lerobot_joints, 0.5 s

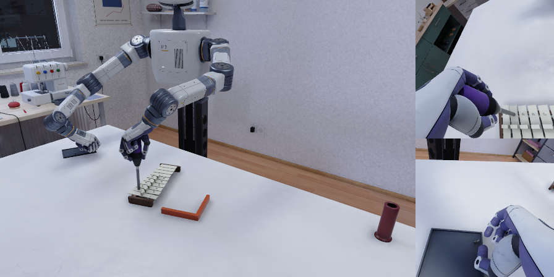R joints 52 32 -63 51 95 -100 -99, 494 -273 15, -28 -15 -95, -47 88 0, 7, tips 17 32 107, 18 63 108, 6 43 75, -10 40 66, -21 39 59. L joints 77 23 -82 44 109 -58 -54, 724 150 165, 2 0 -100, -45 89 -1, 27, tips 15 -22 124, 24 -65 125, 6 -64 125, -10 -44 56, -22 -42 51. Torso joints 724. Base. Camera 1510 714 617, -87 -33 -38, -36 93 1
{"right_j1.pos": 52.3, "right_j2.pos": 32.2, "right_j3.pos": -62.6, "right_j4.pos": 51.0, "right_j5.pos": 94.8, "right_j6.pos": -99.7, "right_j7.pos": -98.8, "right_grip.pos": 7, "right_thumb_x.pos": 17.4, "right_thumb_y.pos": 31.6, "right_thumb_z.pos": 106.6, "right_index_x.pos": 18.1, "right_index_y.pos": 62.9, "right_index_z.pos": 108.1, "right_middle_x.pos": 6.5, "right_middle_y.pos": 43.3, "right_middle_z.pos": 74.6, "right_ring_x.pos": -9.6, "right_ring_y.pos": 39.7, "right_ring_z.pos": 65.8, "right_little_x.pos": -21.3, "right_little_y.pos": 38.8, "right_little_z.pos": 59.4, "left_j1.pos": 77.4, "left_j2.pos": 23.4, "left_j3.pos": -81.8, "left_j4.pos": 43.8, "left_j5.pos": 108.7, "left_j6.pos": -57.6, "left_j7.pos": -53.6, "left_grip.pos": 28, "left_thumb_x.pos": 15.1, "left_thumb_y.pos": -22.4, "left_thumb_z.pos": 123.8, "left_index_x.pos": 24.0, "left_index_y.pos": -64.6, "left_index_z.pos": 125.2, "left_middle_x.pos": 5.9, "left_middle_y.pos": -64.3, "left_middle_z.pos": 125.1, "left_ring_x.pos": -10.2, "left_ring_y.pos": -43.8, "left_ring_z.pos": 56.2, "left_little_x.pos": -21.6, "left_little_y.pos": -41.8, "left_little_z.pos": 50.5, "t1.pos": 723.8, "forward.pos": 0.0, "left.pos": 0.0, "turn_left.pos": 0.0}

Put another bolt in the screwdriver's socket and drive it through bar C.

{"right_j1.pos": 52.2, "right_j2.pos": 32.4, "right_j3.pos": -62.6, "right_j4.pos": 51.4, "right_j5.pos": 94.8, "right_j6.pos": -99.6, "right_j7.pos": -98.6, "right_grip.pos": 7, "right_thumb_x.pos": 18.1, "right_thumb_y.pos": 31.6, "right_thumb_z.pos": 106.7, "right_index_x.pos": 18.1, "right_index_y.pos": 62.4, "right_index_z.pos": 108.1, "right_middle_x.pos": 6.4, "right_middle_y.pos": 43.3, "right_middle_z.pos": 74.7, "right_ring_x.pos": -9.7, "right_ring_y.pos": 39.9, "right_ring_z.pos": 65.4, "right_little_x.pos": -21.2, "right_little_y.pos": 38.8, "right_little_z.pos": 59.4, "left_j1.pos": 77.4, "left_j2.pos": 23.9, "left_j3.pos": -81.5, "left_j4.pos": 44.6, "left_j5.pos": 108.3, "left_j6.pos": -57.7, "left_j7.pos": -52.8, "left_grip.pos": 12, "left_thumb_x.pos": 15.0, "left_thumb_y.pos": -57.4, "left_thumb_z.pos": 110.8, "left_index_x.pos": 21.2, "left_index_y.pos": -48.9, "left_index_z.pos": 119.3, "left_middle_x.pos": 6.5, "left_middle_y.pos": -52.1, "left_middle_z.pos": 120.2, "left_ring_x.pos": -10.1, "left_ring_y.pos": -43.5, "left_ring_z.pos": 55.9, "left_little_x.pos": -21.2, "left_little_y.pos": -41.6, "left_little_z.pos": 51.2, "t1.pos": 723.8, "forward.pos": 0.0, "left.pos": 0.2, "turn_left.pos": 0.0}
